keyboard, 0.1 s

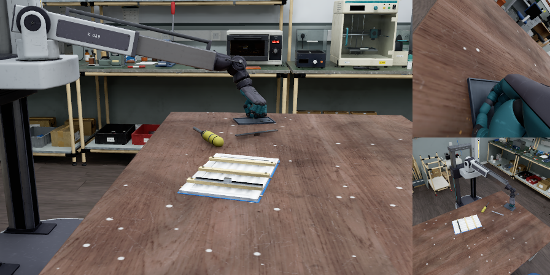R 190 408 1781, -16 99 -3, 84 12 -54, 0, tips 18 42 103, 20 53 101, 7 33 70, -8 29 64, -17 31 57. Base. Camera 1165, 0 26 97, 100 0 0

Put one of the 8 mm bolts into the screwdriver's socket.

> r1
